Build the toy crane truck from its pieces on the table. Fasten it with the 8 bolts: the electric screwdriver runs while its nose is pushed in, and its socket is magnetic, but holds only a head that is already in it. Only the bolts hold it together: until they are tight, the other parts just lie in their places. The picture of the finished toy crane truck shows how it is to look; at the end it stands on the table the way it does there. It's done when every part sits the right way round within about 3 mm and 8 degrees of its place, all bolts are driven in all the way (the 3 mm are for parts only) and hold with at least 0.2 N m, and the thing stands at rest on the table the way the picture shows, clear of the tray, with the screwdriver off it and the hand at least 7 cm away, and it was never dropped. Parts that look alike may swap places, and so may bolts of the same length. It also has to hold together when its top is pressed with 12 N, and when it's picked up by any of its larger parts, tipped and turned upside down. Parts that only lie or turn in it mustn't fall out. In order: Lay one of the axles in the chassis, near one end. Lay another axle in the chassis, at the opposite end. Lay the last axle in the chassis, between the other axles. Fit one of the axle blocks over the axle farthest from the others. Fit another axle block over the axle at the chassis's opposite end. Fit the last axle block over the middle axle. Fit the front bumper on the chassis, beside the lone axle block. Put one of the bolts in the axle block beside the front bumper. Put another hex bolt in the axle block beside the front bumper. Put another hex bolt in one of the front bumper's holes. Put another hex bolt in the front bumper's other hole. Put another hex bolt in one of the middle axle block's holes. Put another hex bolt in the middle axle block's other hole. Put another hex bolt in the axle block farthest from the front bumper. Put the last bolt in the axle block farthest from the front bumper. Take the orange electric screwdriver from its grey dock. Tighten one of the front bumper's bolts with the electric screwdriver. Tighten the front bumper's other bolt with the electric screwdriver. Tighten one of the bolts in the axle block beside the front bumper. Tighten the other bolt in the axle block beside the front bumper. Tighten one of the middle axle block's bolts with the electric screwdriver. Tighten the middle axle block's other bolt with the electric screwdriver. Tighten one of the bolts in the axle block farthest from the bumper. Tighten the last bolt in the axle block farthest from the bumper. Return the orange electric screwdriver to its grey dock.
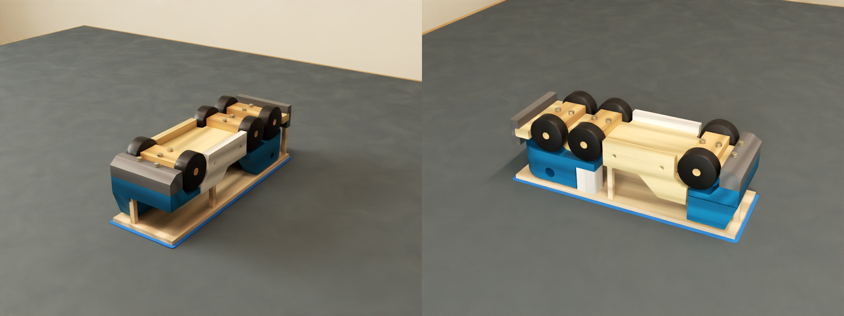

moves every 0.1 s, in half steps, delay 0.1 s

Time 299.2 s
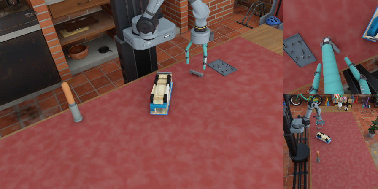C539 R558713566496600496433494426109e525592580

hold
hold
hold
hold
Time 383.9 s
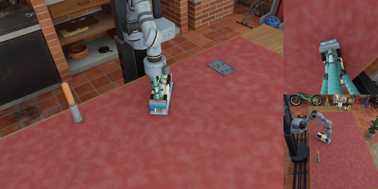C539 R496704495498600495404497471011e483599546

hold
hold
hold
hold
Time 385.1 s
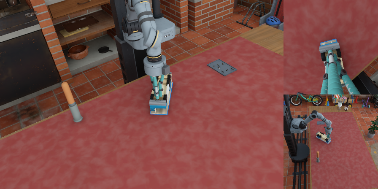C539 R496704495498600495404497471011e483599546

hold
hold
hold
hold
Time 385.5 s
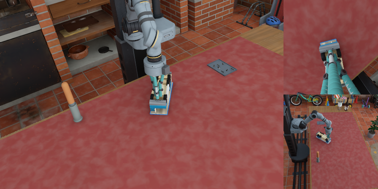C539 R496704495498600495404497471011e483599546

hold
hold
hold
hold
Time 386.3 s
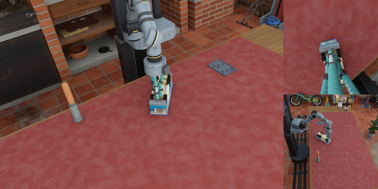C539 R496704495498600495404497471011e483599546

hold
hold
hold
hold
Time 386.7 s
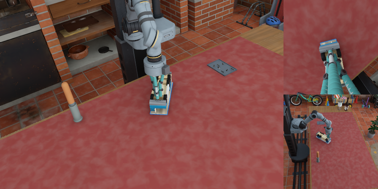C539 R496704495498600495404497471011e483599546

hold
hold
hold
hold
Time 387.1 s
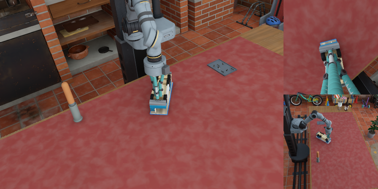C539 R496704495498600495404497471011e483599546

hold
hold
hold
hold
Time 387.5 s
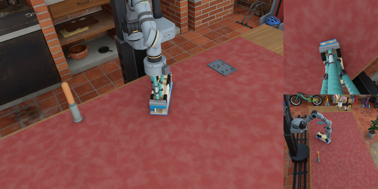C539 R496704495498600495404497471011e483599546

hold
hold
hold
hold
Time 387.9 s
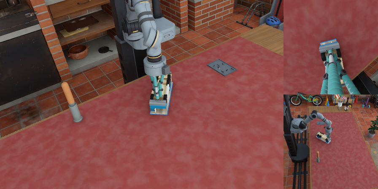C539 R496704495498600495404497471011e483599546

hold
hold
hold
hold
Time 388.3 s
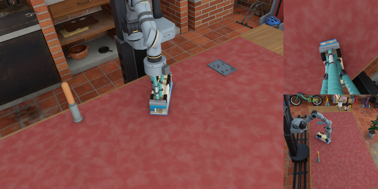C539 R496704495498600495404497471011e483599546

hold
R502488502
R504466504
R520458516500492500500
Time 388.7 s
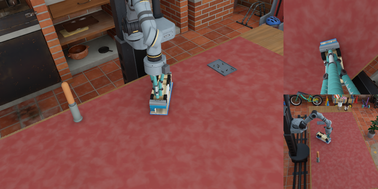C539 R496702495498600495404497471011e483599547

R549466533502476500500
R573480545502464502500
R583490548502458502500
R585496552502456502500
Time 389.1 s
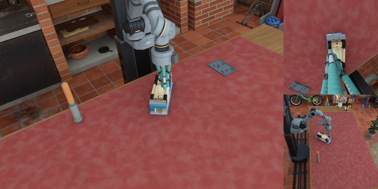C539 R505696501499600495410497456011e487595553

R585500550502456502500
R587500550504454500500
R587500552504454500500
R585498552502456500500
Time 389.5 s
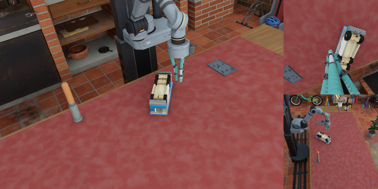C539 R527695514499600497434497425011e497593558

R583498552502456500500
R581498551502454500500
R583498550502454500500
R587498552504456500500e548512515
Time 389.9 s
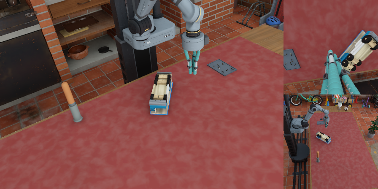C539 R545695525499600497464497407011e507593563

R589500552502456500500
R587500552502454500500
R585498550502454500500
R583500548502456500500
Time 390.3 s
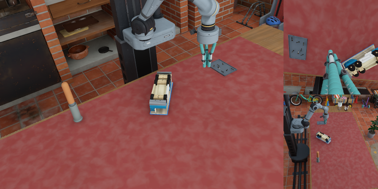C539 R564695537499600499498499400011e519595566

R585504550502456500500
R585512552502458498500
R583522554502460498500
R577538551500466498500
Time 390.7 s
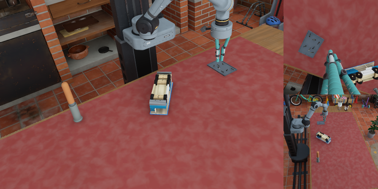C539 R583697548499600500530500405011e532599570

R569554545500474498500
R557568537500482498500
R543578527
R532574519
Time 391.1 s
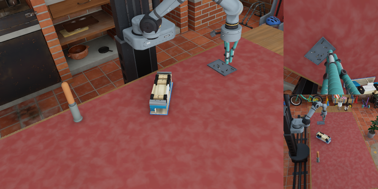C539 R597709558499600500547500412011e547607574

R524558512
R514536506
R504514502
hold
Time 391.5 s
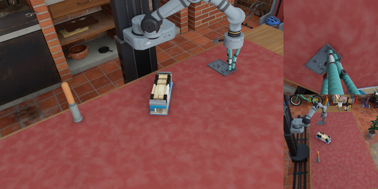C539 R602720560500600500547500412011e554614575

hold
hold
hold
hold
R500500500
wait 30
R498502500
R488504502500498500500
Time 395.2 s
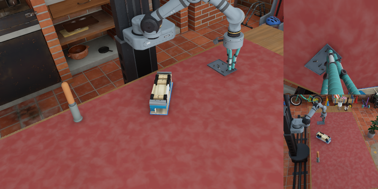C539 R602720560500600500547499412011e554614575

R478508502502496500500
R476508502502496500500
R480508500e486504496
R490510502500498500500
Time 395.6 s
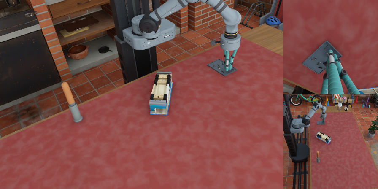C539 R597722561500600500549500413011e552613574

R496510500
R500510500
R500512500
R500510500
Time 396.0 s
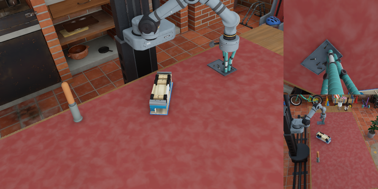C539 R596724561500600500550500413011e551615574

R500506500
R500504500500500500489
hold
hold
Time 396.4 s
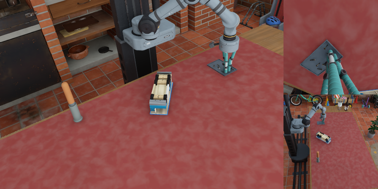C539 R596725561500600500549500413008e551615574

hold
hold
hold
hold
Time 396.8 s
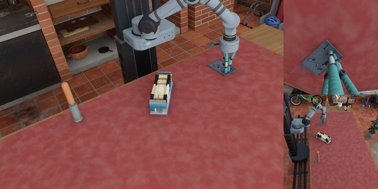C539 R596725561500600500549500413005e551615574

hold
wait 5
R500500500
R502492504500506500500
R504484510500514500500
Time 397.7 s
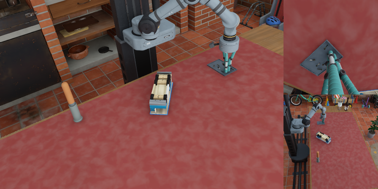C539 R596725561500600500549500413005e551615574

R506486522500530500500
R509496534500550500500
R511502538500558500500
R511502536500554500500
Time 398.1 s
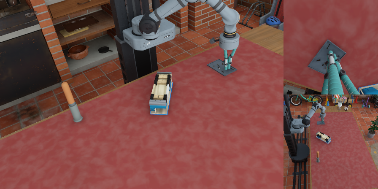C539 R598723565501600500528500404005e551614577

R506506524500536500500
R502512510502516500500
R500510502502506500500
hold
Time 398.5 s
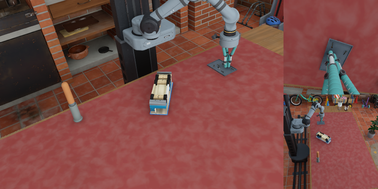C539 R599724571500600500500500400005e553614580

hold
hold
hold
hold
hold
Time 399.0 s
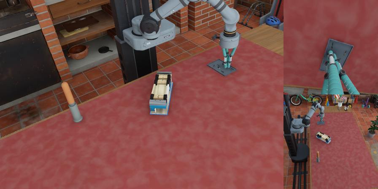C539 R599725570500600500499500400005e553614579

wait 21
R502502500
R504502500
R506502502
R504502502498500500514
R502500500498502500503
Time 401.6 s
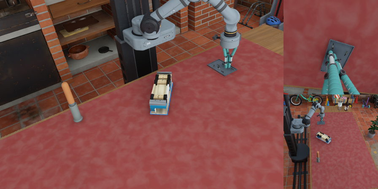C539 R600725571500600500499500400005e554615579

hold
R504502500
R506500504
R506496504
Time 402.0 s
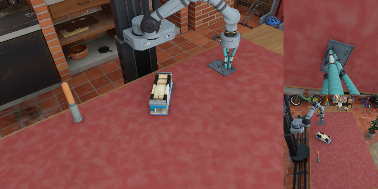C539 R601725571500600500498500400008e555615580

R504494502
R504492502
R504492504
R504492504
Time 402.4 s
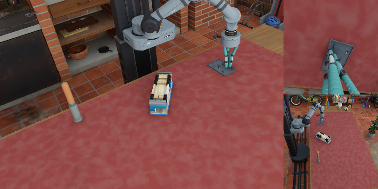C539 R601724571500600499498499400009e555614580

R506494504
R508496504
R506500504
R506502504
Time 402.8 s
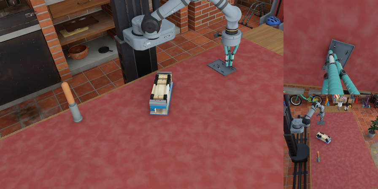C539 R602722572500600499498499400008e555614581

R506504504
R506502504
R506500504
R506498502
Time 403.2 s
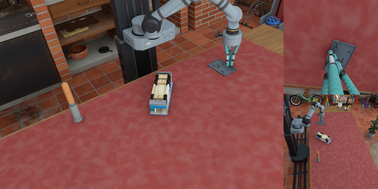C539 R603723573500600500498500400008e556615581

R504496502
hold
hold
R500500500500498500492
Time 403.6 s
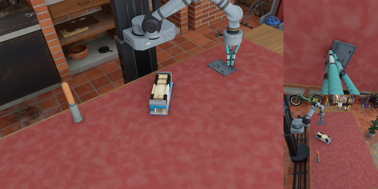C539 R604722573500600500498500400008e556615582

hold
hold
hold
hold
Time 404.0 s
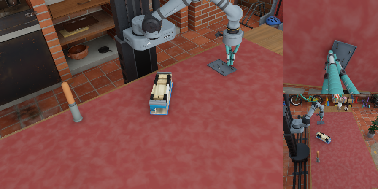C539 R604722573500600500499500400006e556615582

hold
R500498500
R496490498
R492482496
